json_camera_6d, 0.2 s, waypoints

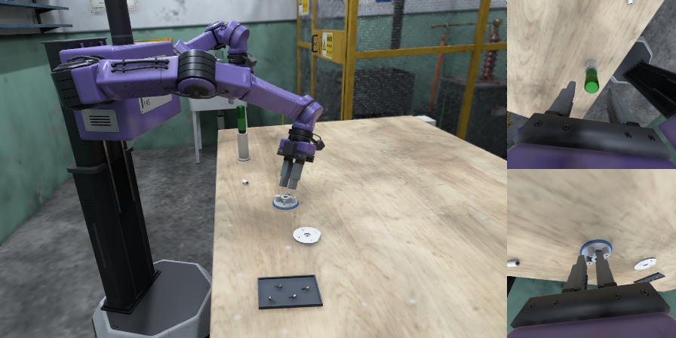R 99 42 986, -24 97 2, 74 20 -64, 20. L -47 -247 1231, 5 92 38, -92 19 -34, 58. Camera 469, -5 -92 -38
{"right": {"position": [0.099, 0.042, 0.986], "rotation": [0.630, 0.140, 0.764, 0.739, 0.196, -0.645], "gripper": 0.020}, "left": {"position": [-0.047, -0.247, 1.231], "rotation": [0.390, 0.332, -0.859, -0.919, 0.191, -0.344], "gripper": 0.058}}

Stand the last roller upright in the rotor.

{"right": {"position": [0.086, 0.024, 0.985], "rotation": [0.754, -0.160, 0.637, 0.657, 0.174, -0.734], "gripper": 0.020}, "left": {"position": [-0.048, -0.247, 1.230], "rotation": [0.390, 0.333, -0.858, -0.919, 0.192, -0.344], "gripper": 0.058}}
